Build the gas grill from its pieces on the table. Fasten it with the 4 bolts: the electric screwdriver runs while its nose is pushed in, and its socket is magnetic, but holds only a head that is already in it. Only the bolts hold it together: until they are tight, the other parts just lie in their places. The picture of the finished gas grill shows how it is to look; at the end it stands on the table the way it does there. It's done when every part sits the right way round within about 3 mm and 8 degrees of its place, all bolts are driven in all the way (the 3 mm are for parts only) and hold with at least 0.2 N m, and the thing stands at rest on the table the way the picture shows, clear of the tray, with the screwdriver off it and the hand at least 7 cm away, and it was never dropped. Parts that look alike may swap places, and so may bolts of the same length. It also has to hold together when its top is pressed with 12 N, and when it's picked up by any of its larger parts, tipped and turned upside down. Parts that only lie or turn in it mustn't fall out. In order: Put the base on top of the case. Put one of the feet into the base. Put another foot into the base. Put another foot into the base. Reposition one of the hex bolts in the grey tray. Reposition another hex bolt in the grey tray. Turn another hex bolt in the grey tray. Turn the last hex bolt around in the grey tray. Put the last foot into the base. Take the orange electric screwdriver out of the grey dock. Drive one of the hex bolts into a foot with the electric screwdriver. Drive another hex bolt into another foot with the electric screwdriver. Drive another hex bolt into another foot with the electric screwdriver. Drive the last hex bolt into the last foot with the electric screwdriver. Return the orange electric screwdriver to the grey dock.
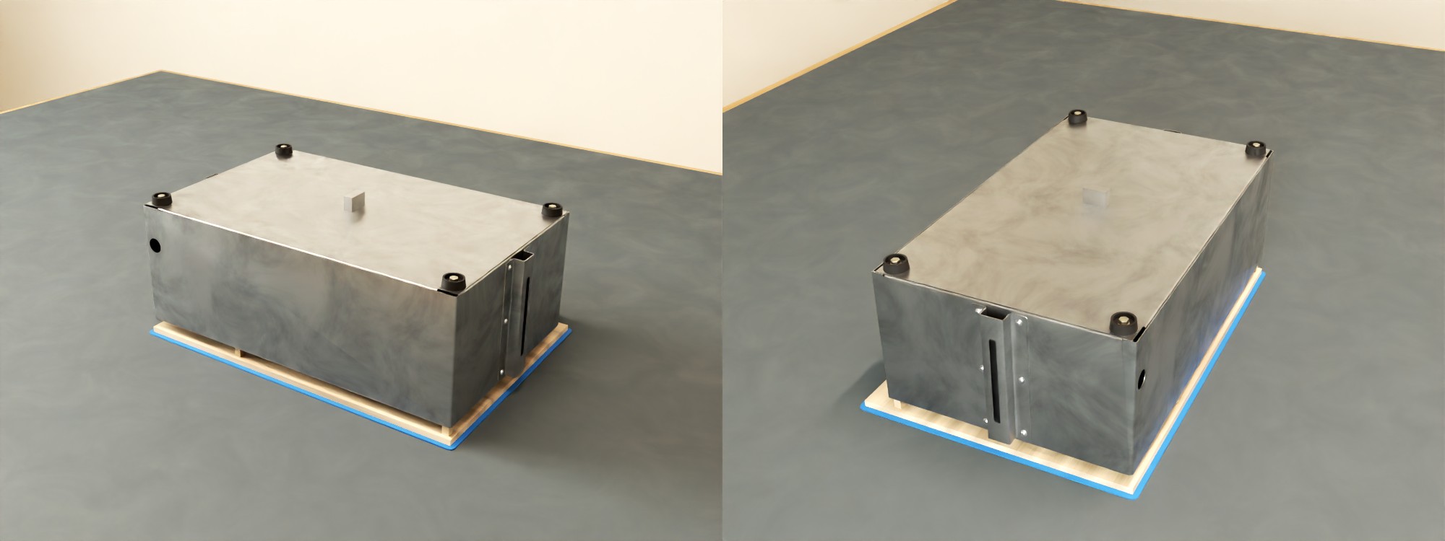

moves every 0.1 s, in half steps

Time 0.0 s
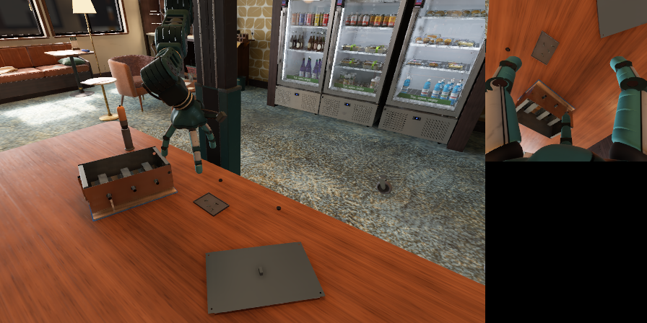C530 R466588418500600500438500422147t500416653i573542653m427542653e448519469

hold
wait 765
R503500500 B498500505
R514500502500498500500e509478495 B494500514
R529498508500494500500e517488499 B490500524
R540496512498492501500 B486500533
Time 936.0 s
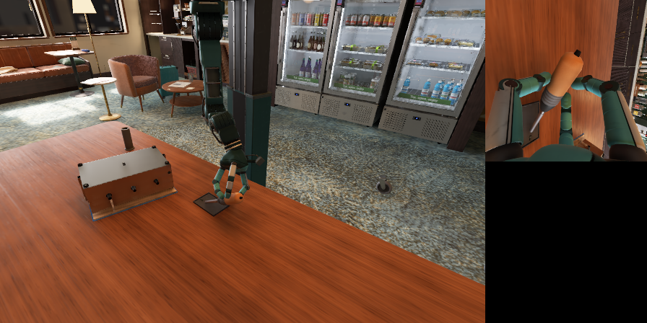C530 R491625416484564425419447473031t500465652i515509648m484510649e473594517

R497508505i490481491m508480492
R497502505i490480490m508480492
Ri490480490m508480492
Ri490481490m508480492
Ri490481490m508481492
Rt500534484i491481490m507481492
Ri491481490m507481492
Ri491481490m507481492
Ri490481490m508481492
Ri490481490m508480492
Rt500535484i490481490m508480492
Ri490481490m508481492
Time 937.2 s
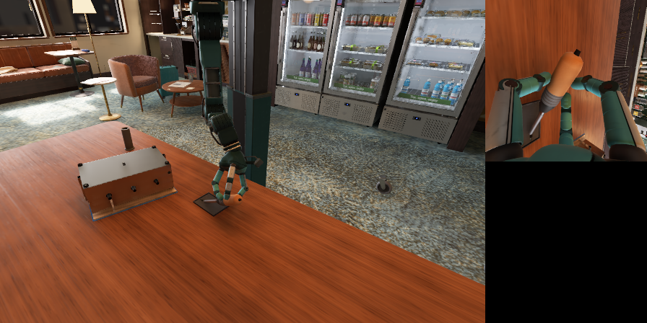C530 R490626417484564425420447472031t500465652i515509648m483510648e472594518

Ri490481490m508481492
Ri490481490m507481492
Ri490481489m507481492
Ri490481489m507481492
Ri490481489m507481492
Ri490481489m508480492
Ri490480489m508480492
Ri490480489m508480492
Ri490480489m508480492
Ri490480490m508480493
Ri490480490m508480493
Ri490480489m508480492
Ri490481489m507481492
Ri490481490m507481493
Rt500534485i490481490m507481493
Ri490481490m507481493
Ri491481490m507481493
Ri491481490m507481493
Ri491481490m507481493
Ri491481490m507481493
Ri491481490m507481493
Ri491481490m507481493
Ri491481490m507481493
Ri491481490m507481493
Ri491481490m507481493
Ri491481490m507481493
Ri491481490m507481493
Ri490481490m507481493
Ri490481490m506481493
Ri490481490m506481493
Ri491481490m506481493
Ri490481490m506481493
Ri490481490m506481493
Ri490481490m507481493
R498498501i490481490m506481493
R495498504i490481490m506481493
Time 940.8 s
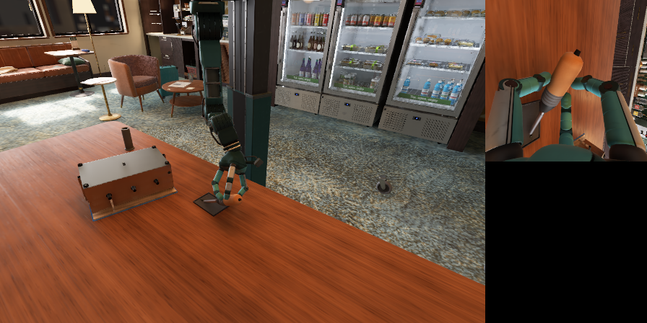C530 R490626417484564425420447472031t500465652i515509648m484509649e472594518

R492498503i490481490m506482493
R492498503i490481490m506481493
R494498505i490481490m506482493
R493498508i490481490m506481493
R493498508i490481490m506481493
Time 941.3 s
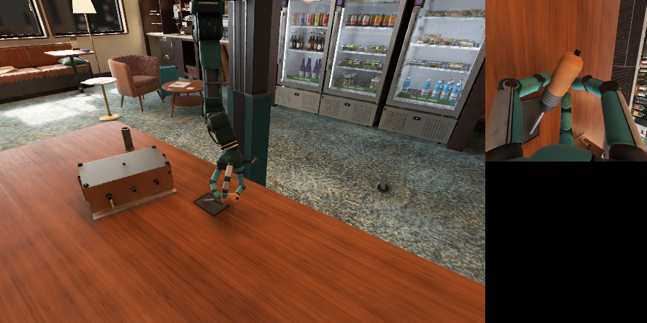C530 R488626418484564425420447472031t500465652i515509648m484509649e472595519

R495500507i490481490m506481493
R495500507i490481490m506482493
R493500508i490481490m506482493
R493498508i490481490m506482493
R494498505i490481490m506482493
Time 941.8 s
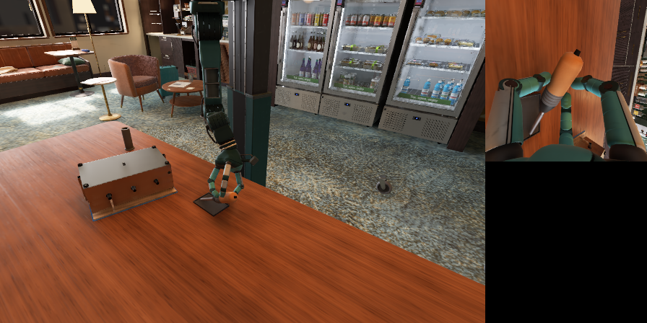C530 R487626420484564425420447472031t500465652i515509648m484509648e471595521

R494498505i490481489m506481493
R495498507i490481489m506481493
R495500507i490481489m506481493
R500498500t500534484i490481489m506481493
R500500500i490481489m506481493
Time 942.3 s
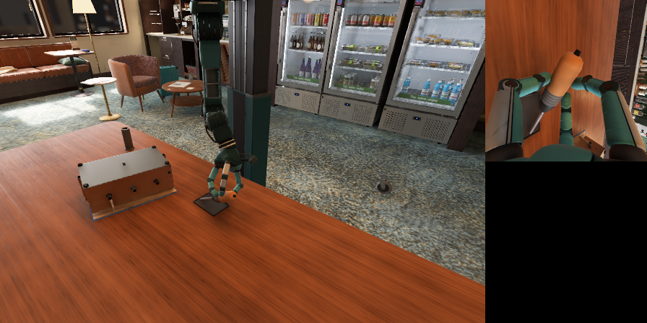C530 R486626420484564425419448473031t500464652i515509648m484509648e471595522

Ri490481490m507481493
Ri490481490m507481493
Ri490481490m507481493
Ri490481490m507481493
Rt500535484i490481490m507481493
Ri490481489m507481493
Ri490481489m507481493
Ri490481490m507481493
Ri490481490m507481493
R498500501i490481490m507481493
Ri490481490m507481493
R498504501501500502500i490481490m507481493
R503510498507500505500i490481489m507481493
R506516495510500510500i490481489m507481493
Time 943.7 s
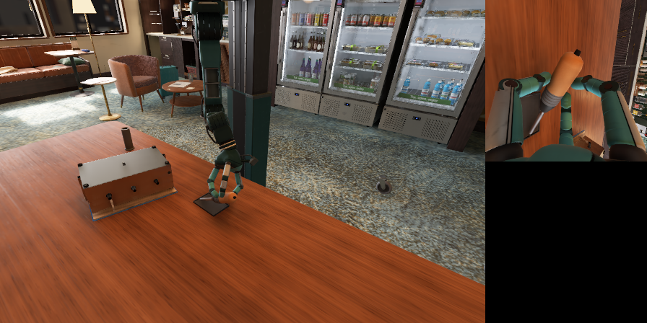C530 R487627419483565426421446471031t500465652i515509648m484509648e471595520

R508518494512500511500i490481489m506481493
R506516495510500510500i490481489m506481493
Ri490481489m507481493
R500500503i490481489m507481493
R501496502i490481489m507481493
